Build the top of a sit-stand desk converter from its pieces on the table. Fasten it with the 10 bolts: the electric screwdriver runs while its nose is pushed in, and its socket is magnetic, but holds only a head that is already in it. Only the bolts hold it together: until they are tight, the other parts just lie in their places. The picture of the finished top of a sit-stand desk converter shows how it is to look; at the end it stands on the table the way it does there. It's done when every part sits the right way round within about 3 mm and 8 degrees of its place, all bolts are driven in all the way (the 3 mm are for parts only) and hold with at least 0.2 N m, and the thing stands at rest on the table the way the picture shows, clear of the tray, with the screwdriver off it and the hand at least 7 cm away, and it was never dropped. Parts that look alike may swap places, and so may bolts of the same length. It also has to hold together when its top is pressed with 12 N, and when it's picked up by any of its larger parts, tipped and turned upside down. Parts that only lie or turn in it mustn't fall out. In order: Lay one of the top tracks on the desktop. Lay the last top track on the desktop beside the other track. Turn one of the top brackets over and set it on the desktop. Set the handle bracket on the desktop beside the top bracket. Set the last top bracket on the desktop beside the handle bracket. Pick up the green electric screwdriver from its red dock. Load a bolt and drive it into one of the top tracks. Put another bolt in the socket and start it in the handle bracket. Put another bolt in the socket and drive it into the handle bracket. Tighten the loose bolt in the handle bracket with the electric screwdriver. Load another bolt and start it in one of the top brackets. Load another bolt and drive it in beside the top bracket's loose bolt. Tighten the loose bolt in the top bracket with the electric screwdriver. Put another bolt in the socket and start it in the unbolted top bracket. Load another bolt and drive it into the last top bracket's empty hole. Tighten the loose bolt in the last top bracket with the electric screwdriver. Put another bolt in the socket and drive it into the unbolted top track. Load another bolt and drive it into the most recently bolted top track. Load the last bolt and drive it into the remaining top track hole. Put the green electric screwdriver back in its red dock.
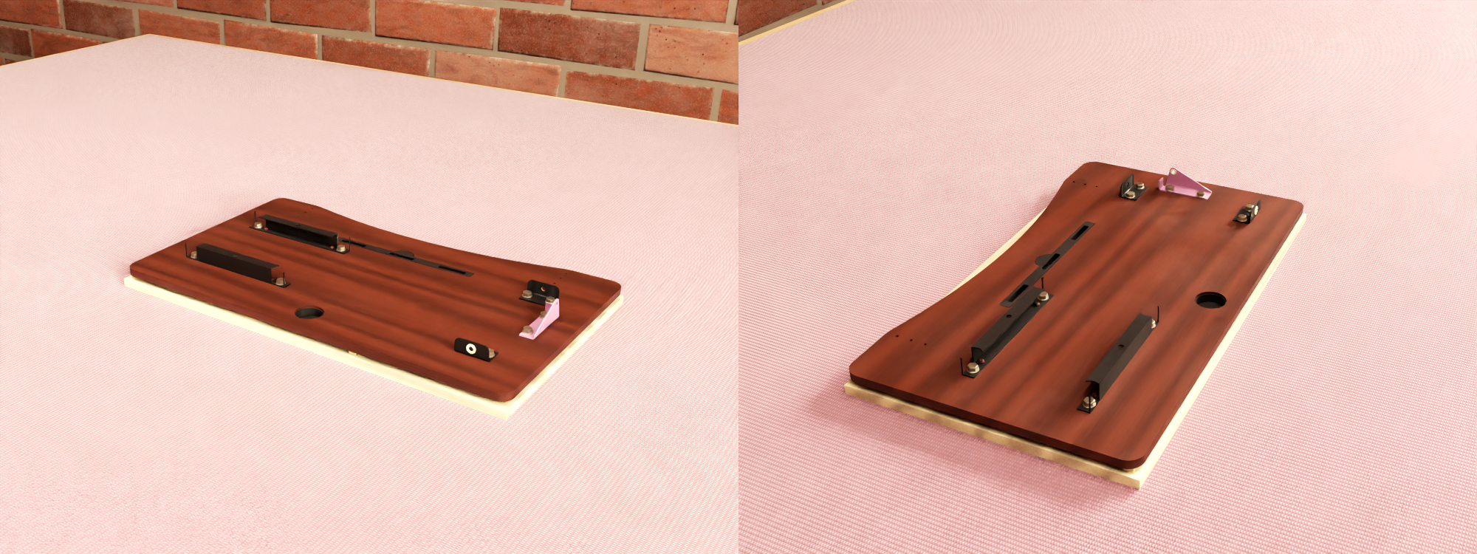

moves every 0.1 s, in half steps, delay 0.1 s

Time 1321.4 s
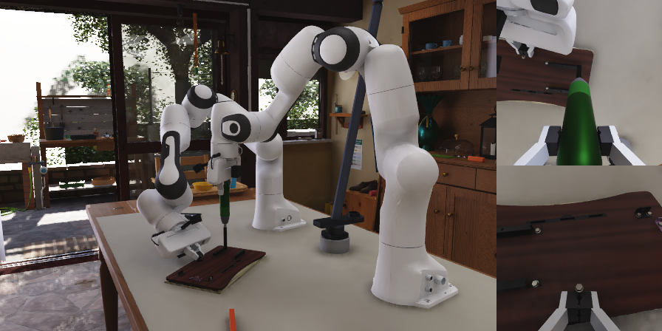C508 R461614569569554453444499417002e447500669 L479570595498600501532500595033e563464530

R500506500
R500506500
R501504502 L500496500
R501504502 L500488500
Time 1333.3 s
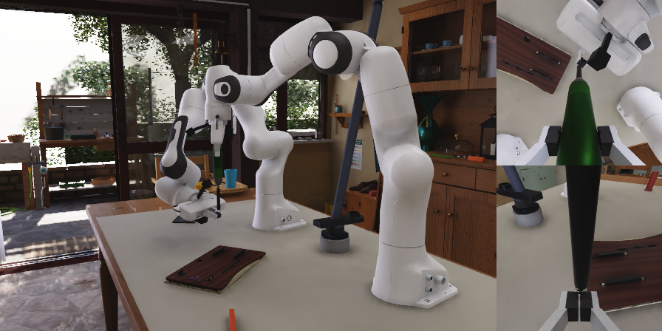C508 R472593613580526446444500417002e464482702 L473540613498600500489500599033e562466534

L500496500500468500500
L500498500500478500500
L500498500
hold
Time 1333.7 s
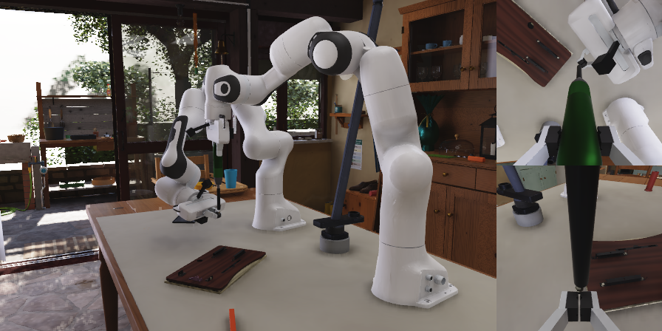C508 R472593613580526446444500417002e464482702 L473540613497600500471500596033e562466534

L500496500500500500500
hold
L500498500
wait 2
L500498500500498500500
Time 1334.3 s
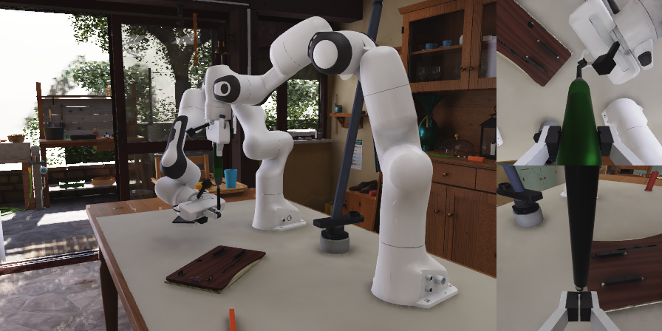C508 R472593613580526446444500417002e464482702 L473540613497600500470500595033e562466534

hold
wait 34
L501498502
L502502503
L502504503
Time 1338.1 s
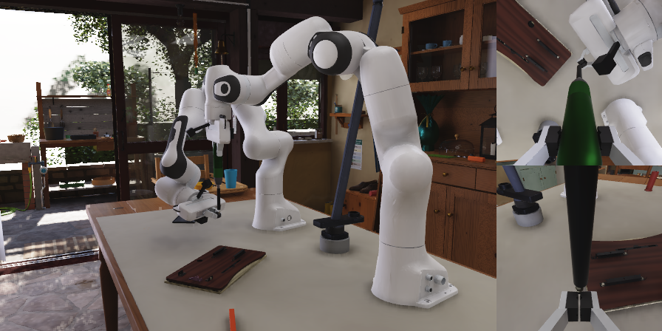C508 R472593613580526446444500417002e464482702 L473540613497600500469500595033e562466535

hold
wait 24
L500500500
L499500498
hold
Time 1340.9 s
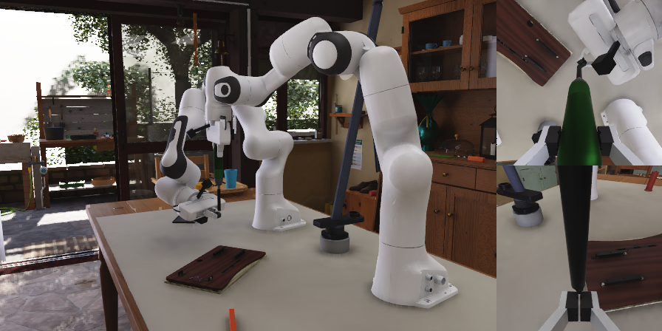C508 R472593613580526446444500417002e464482702 L473541613497600499469500595033e562466535

hold
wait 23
L500502500
L500506500
L500508500
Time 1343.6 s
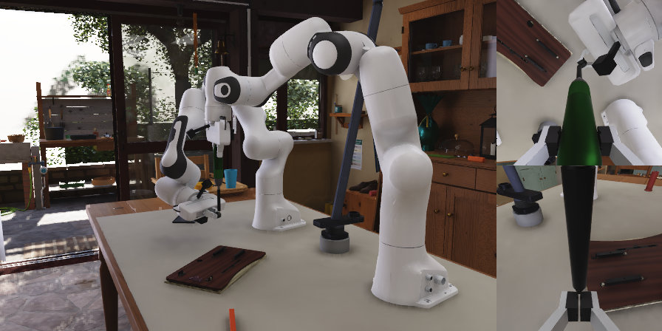C508 R472593613580526446444500417002e464482702 L473541613497600500469500595033e562466535

L500504500
hold
hold
hold
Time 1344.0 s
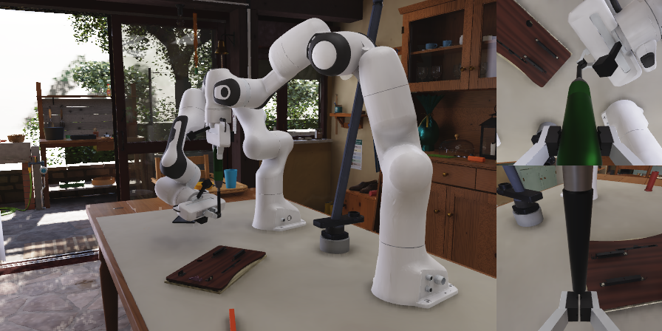C508 R472593613580526446444500417002e464482702 L473543613498600500469500595033e561466535

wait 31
R500500500500500500516
hold
hold
hold
hold
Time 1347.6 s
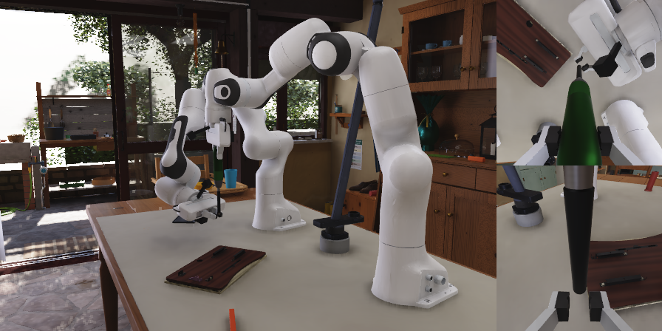C508 R472593613580526446444500417018e464482703 L473543613497600500469500595033e561466535

hold
hold
hold
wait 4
R490498507
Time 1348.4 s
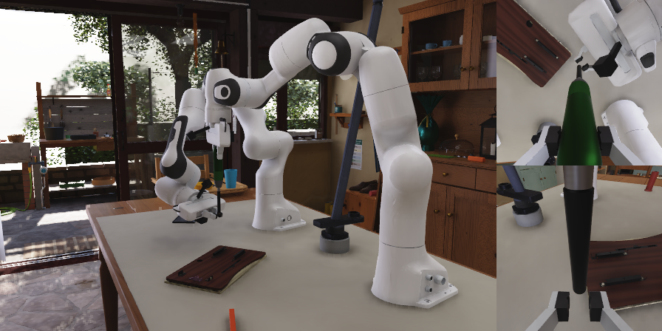C508 R472593613580526446444500417018e464482702 L473543613497600499469500595033e561466535

R473492518
R455484530502500503500
R444478539504500507500
R439476542508500512500 L509504489
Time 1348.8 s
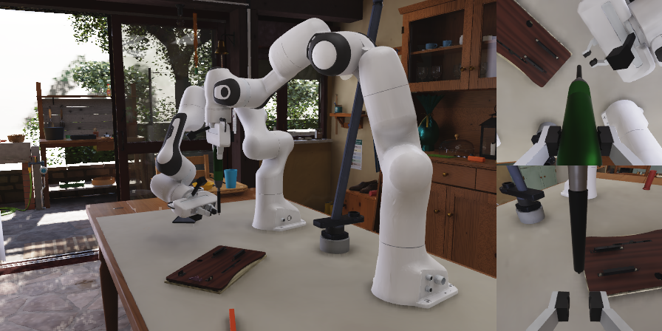C508 R465591618579528446443500418018e466480703 L473543613497600499469500595033e561466535

R439474542512500518500 L525516472
R443472540515500523500e553452472 L539526453
R448474537518500527500 L551532440
R452476532518500527500 L557534434
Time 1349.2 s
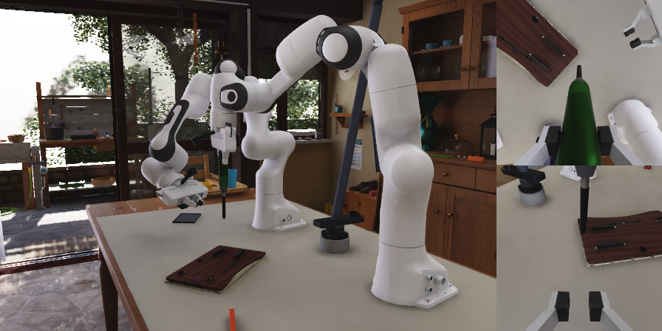C508 R451584628572547450443500418018e479469697 L480548604497600500470499595033e570462531

R455476530518498524482 L556536432
R460480526515500519500 L554538436
R470484520511500517500 L551542440
R483490511507500510500 L538542456
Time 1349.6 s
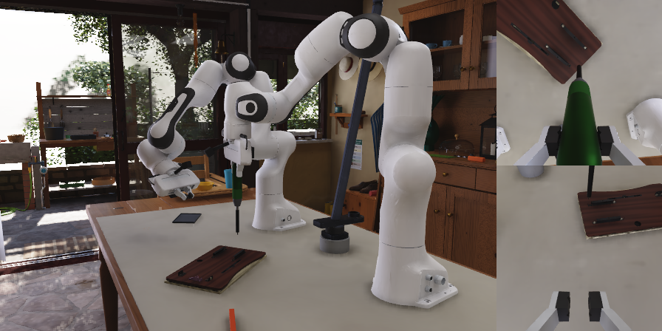C508 R444580633565561455443500418009e487464689 L491556592497600500470499595033e581459529

R495496503 L521542477
L507528493
L502512499500500500500
R500500500
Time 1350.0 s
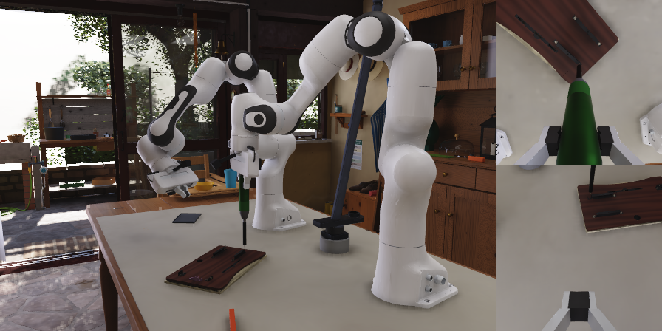C508 R442580634563564457443500418000e489462686 L495564587497600500469499595033e583458528

hold
hold
hold
hold
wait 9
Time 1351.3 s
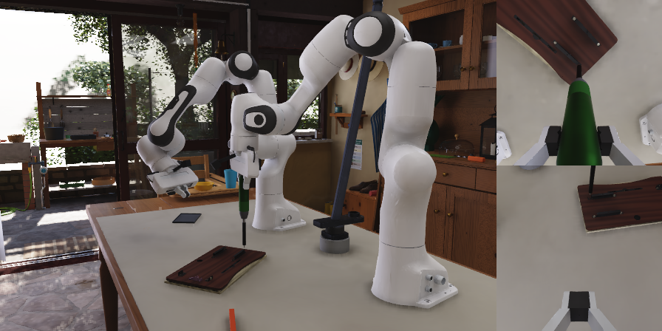C508 R442580634563564457443500418000e489462686 L495564588497600500469499595033e583458528

hold
hold
hold
hold
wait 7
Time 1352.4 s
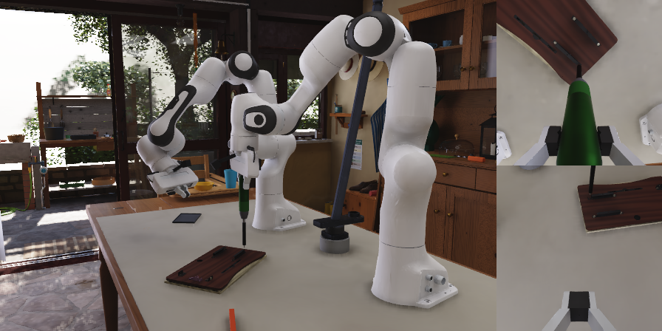C508 R442580634563564457443500418000e489462686 L495564588497600500469499595033e583458528

hold
hold
hold
hold
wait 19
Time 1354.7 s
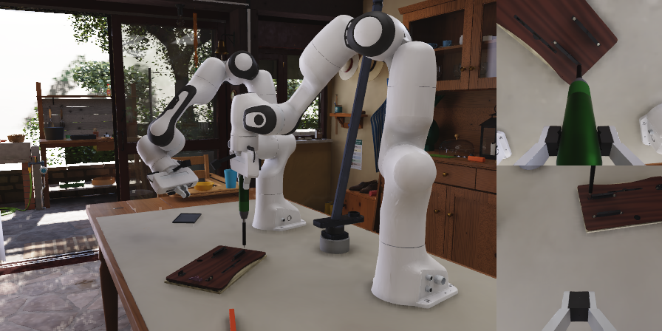C508 R442580634563564457443500418000e489462686 L495564588497600500469499595033e583458528

hold
hold
hold
hold
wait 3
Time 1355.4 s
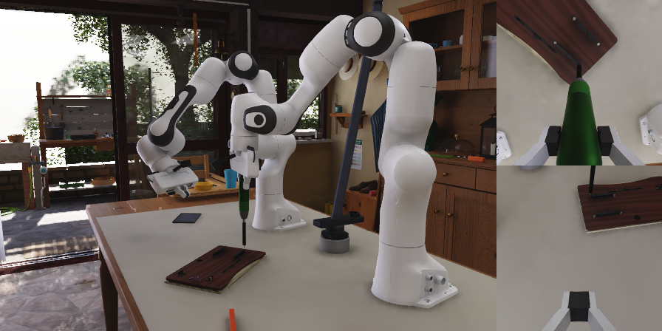C508 R442580634563564457443500418000e489462686 L495564588497600500469499595033e583458528

hold
hold
hold
hold
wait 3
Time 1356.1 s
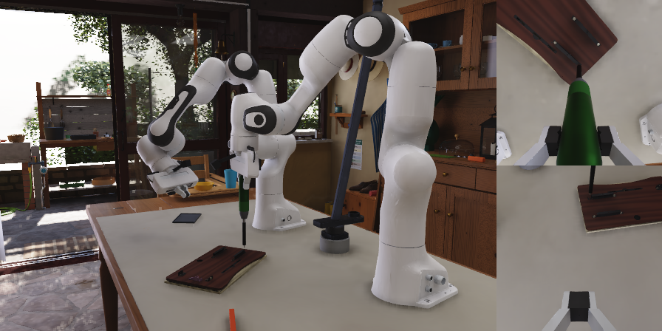C508 R442580634563564457443500418000e489462686 L495564588497600500469499595033e583458528

hold
hold
hold
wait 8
L500502500
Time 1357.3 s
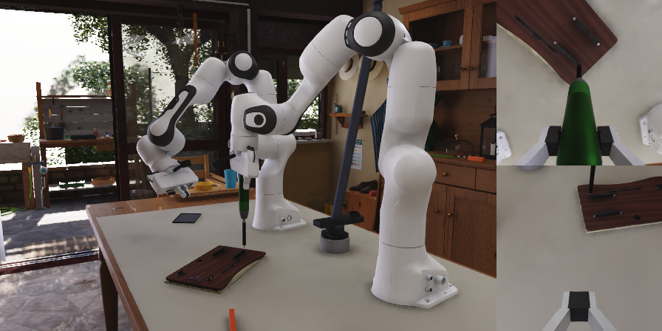C508 R442580634563564457443500418000e489462686 L495564588497600500469499595033e583458528

L502506499
L502508499
L500506500
L500506500
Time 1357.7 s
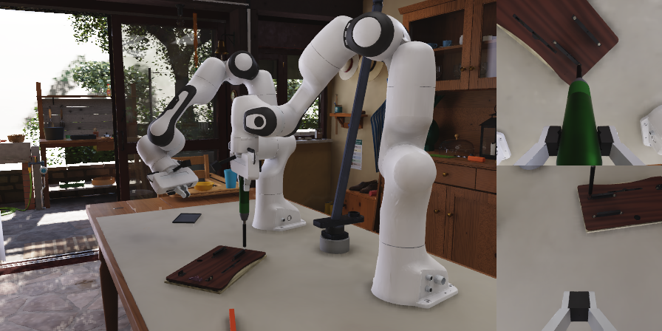C508 R442580634563564457443500418000e489462686 L495565587497600500469499595033e582458528

L500504500
hold
hold
hold
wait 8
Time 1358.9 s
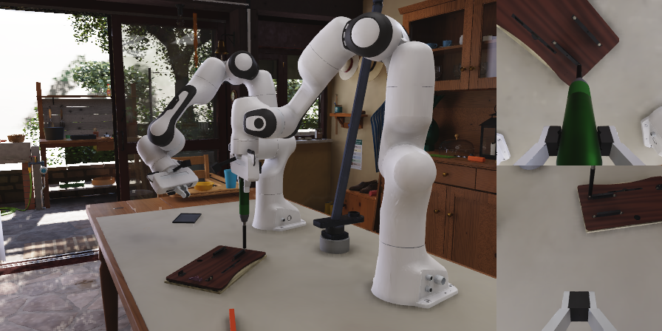C508 R442580634563564457443500418000e489462686 L495566587497600500469499595033e582458528

hold
hold
hold
hold
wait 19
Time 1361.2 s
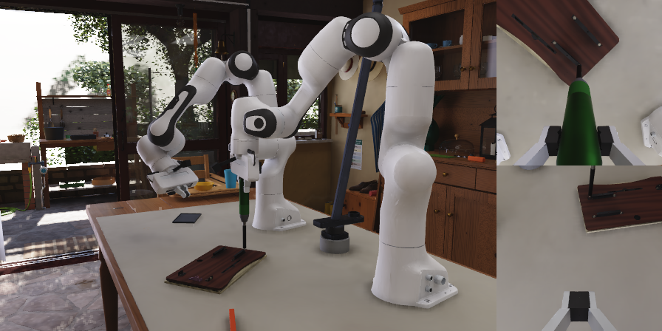C508 R442580634563564457443500418000e489462686 L495566587497600500469499595033e582458528

hold
hold
hold
hold
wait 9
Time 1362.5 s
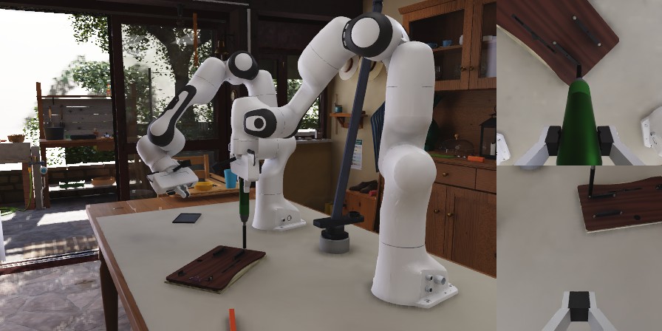C508 R442580634563564457443500418000e489462686 L495566587497600500469499595033e582458528

L500502500
L500504500
L500506500
L500506500
L500506500
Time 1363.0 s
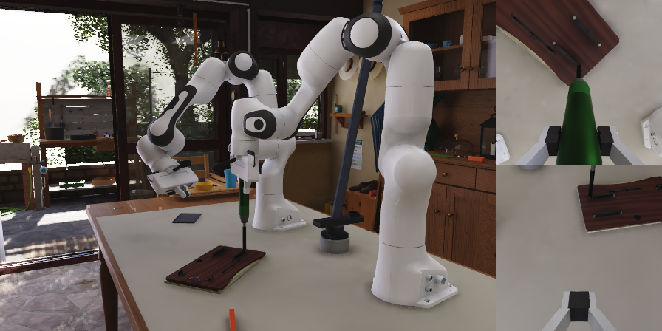C508 R442580634563564457443500418000e489462686 L495567587497600500469499595033e581458528

L500506500
hold
hold
L500498500
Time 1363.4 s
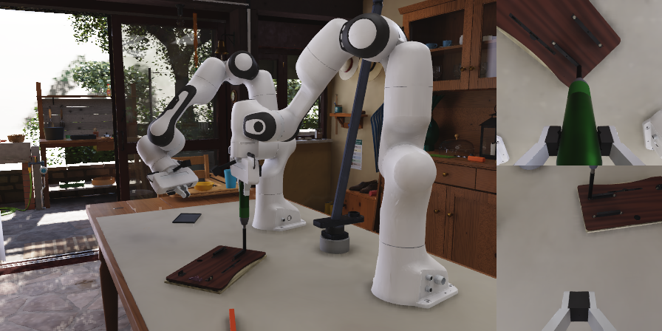C508 R442580634563564457443500418000e489462686 L495569587497600500469499595033e580459528

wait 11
L500500500
L500504500
L500506500
L500508500
hold
L502506499
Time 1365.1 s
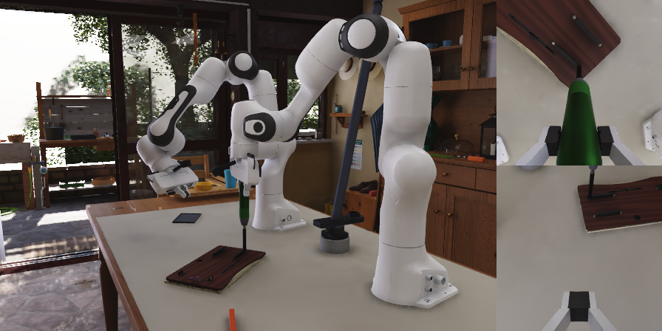C508 R442580634563564457443500418000e489462686 L495569587497600500469500595033e580459528

L502508499
hold
hold
hold
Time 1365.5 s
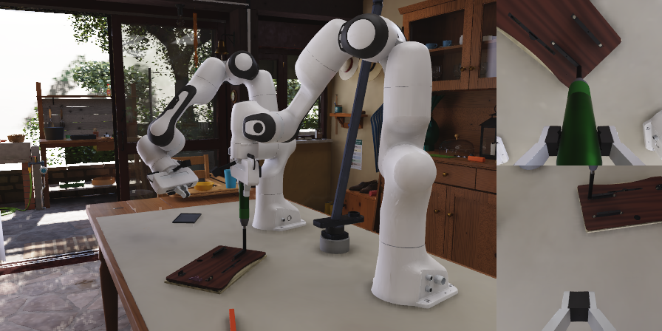C508 R442580634563564457443500418000e489462686 L495570587497600500469499595033e580459528

L502508499
hold
hold
L500508500
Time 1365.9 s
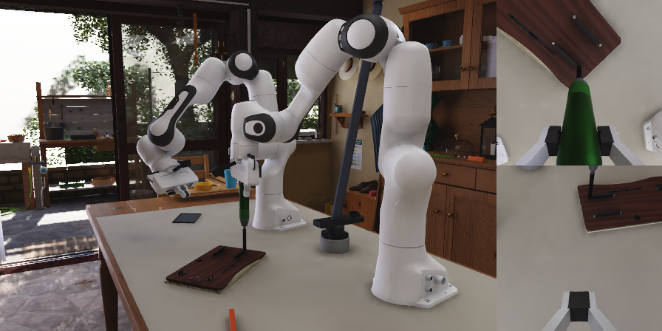C508 R442580634563564457443500418000e489462686 L495570587497600500469499595033e580459528

hold
hold
hold
hold
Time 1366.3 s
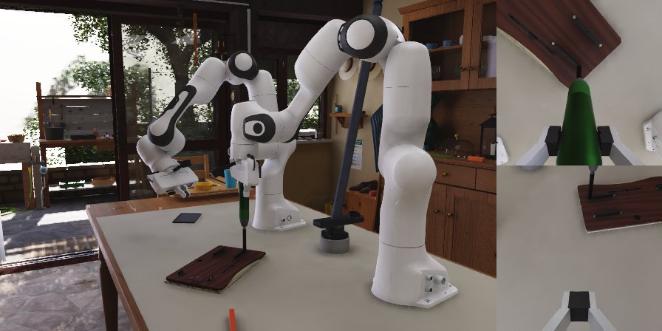C508 R442580634563564457443500418000e489462686 L495570588497600500469500595033e579459529

L501508497
hold
hold
hold
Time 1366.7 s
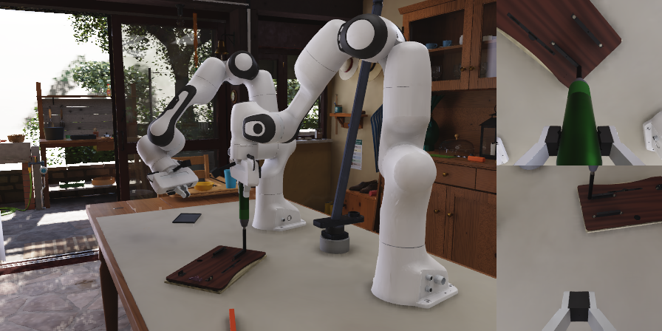C508 R442580634563564457443500418000e489462686 L495570587498600500469499595033e579459528

L502508499
hold
hold
hold
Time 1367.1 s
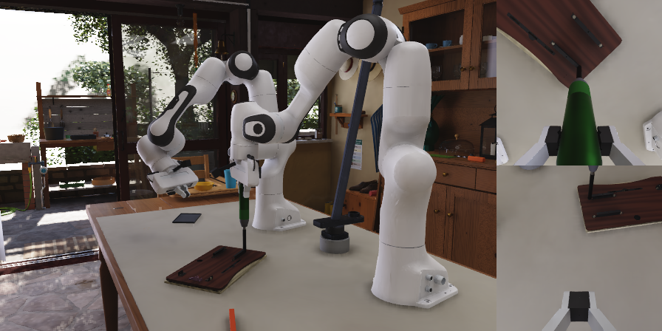C508 R442580634563564457443500418000e489462686 L495570587497600500469499595033e579459528

hold
L502508499
hold
hold
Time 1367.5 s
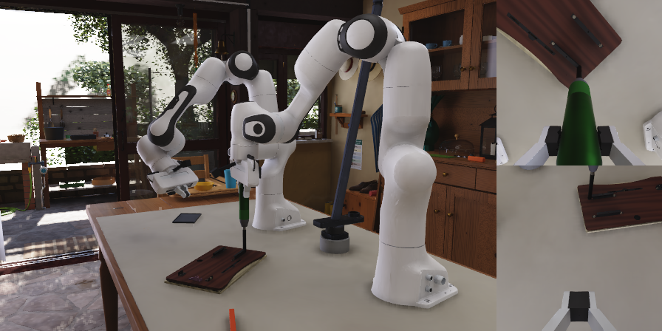C508 R442580634563564457443500418000e489462686 L495570587497600500469499595033e579459529

L502506499
L502500499
L502496499
L502494499
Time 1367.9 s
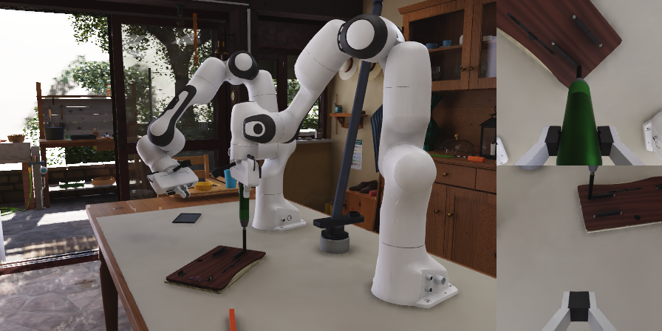C508 R442580634563564457443500418000e489462686 L495570587497600500469499595033e580459528

L500494500
hold
hold
hold
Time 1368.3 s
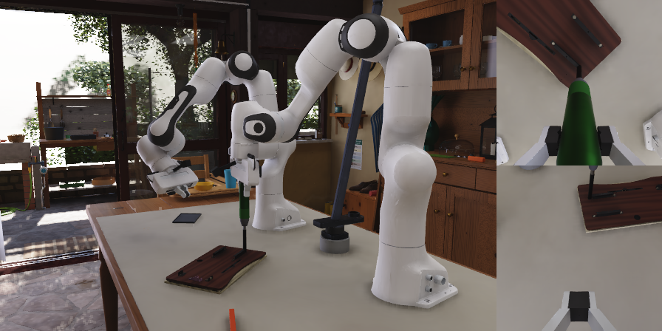C508 R442580634563564457443500418000e489462686 L495570587497600500469499595033e580459528

hold
hold
hold
hold
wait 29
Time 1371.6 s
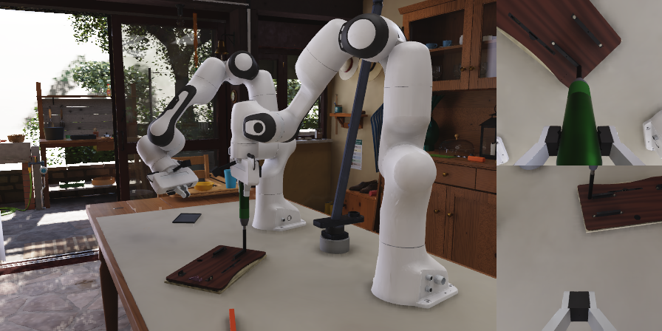C508 R442580634563564457443500418000e489462686 L495569587497600500469499595033e580459528

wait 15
R501502494
R506510477501496502500
R512520453501494502500
R520526429501492502500e461520516
R524530417501490502500
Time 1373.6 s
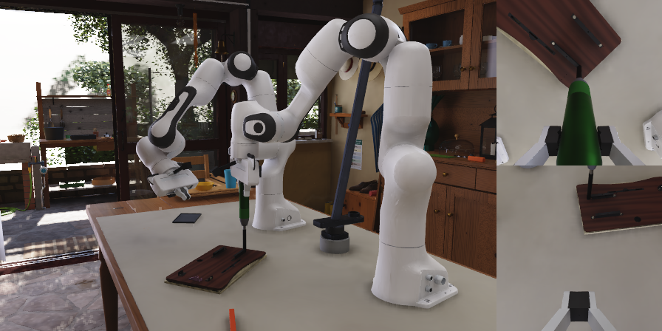C508 R444582627564565459446500416000e484465688 L495569587497600500469499595033e580459528

R525532411499490503500
R524534410501490504500
R524534410501490504500
R527536410501490504500
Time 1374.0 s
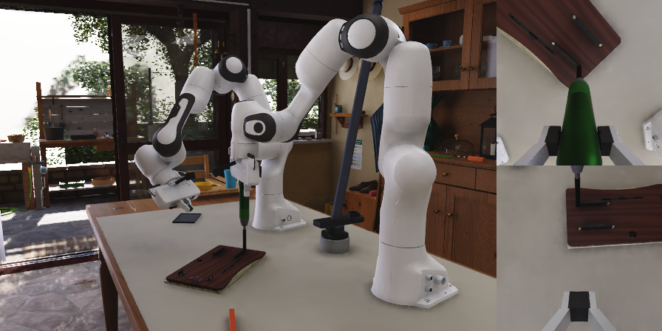C508 R450589608566566465453500412000e472472687 L495569587497600500469499595033e580459528

R524536410499492503500
R526534409499490503500e445546460
R524534410501490504500
R524534410501490504500
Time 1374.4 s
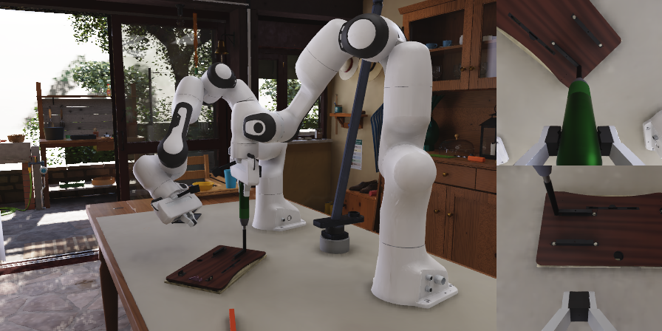C508 R455597588568567470460500408000e460481678 L495569587497600500469499595033e580459528

R524536412501492502500
R523540422501494502500
R527544444499496503500
R527546465499496503500e479538468
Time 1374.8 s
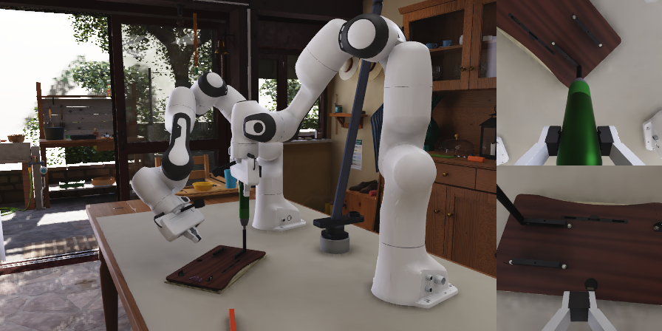C508 R461605571569568475466500406000e453491665 L495569587497600500469499595033e580459528

R524546482
R517538489
R511522495
R503510501
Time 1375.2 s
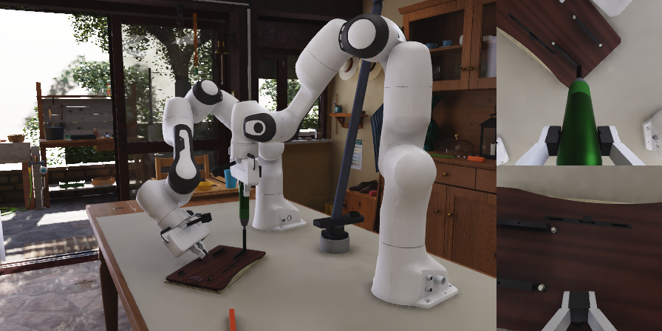C508 R465613567569568476467500405000e451496662 L495569587497600500469499595033e580459528

R500506500
R500506500
R500506500
R500506500 L500494500
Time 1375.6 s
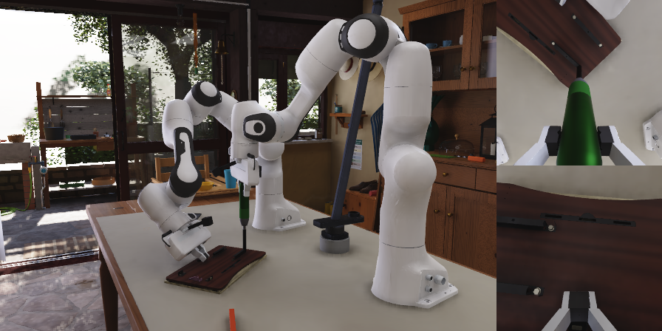C508 R466615567569568476467500406000e450497661 L495569587497600500469499595033e580459528

L500490500
L500484500
L500474500
L500462500
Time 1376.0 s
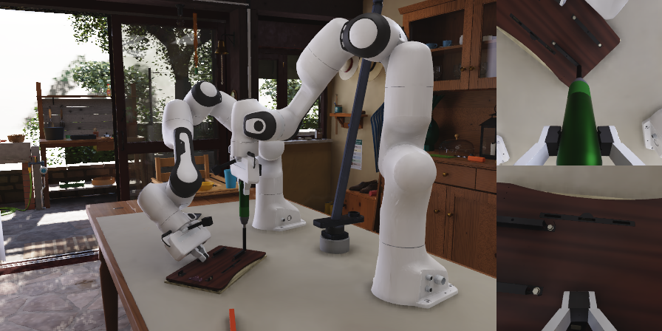C508 R466615567569568476467500406000e450497661 L495567587497600500469499595033e582458528

L500442500
R501502502 L500430500
R501490502 L500434500
R497474502 L500452500
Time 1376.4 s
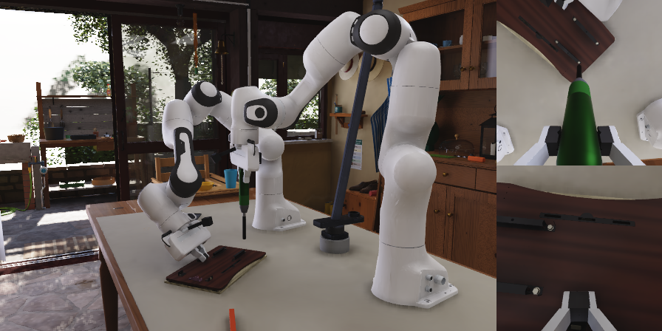C508 R466615567569568476467500406000e450497661 L495557587497600500469499595033e588457527

R484454505 L500474500
R469442511 L500490500
R457432514
R451424516
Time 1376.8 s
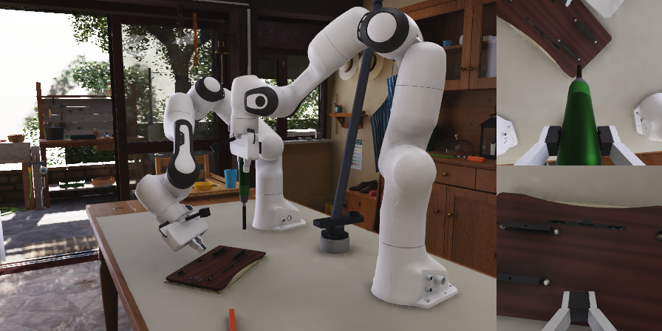C508 R462605569569568476467500406000e455489666 L495550587497600500469499595033e591457527

R447422518e524464532
R452426518
R462440515
R472456509
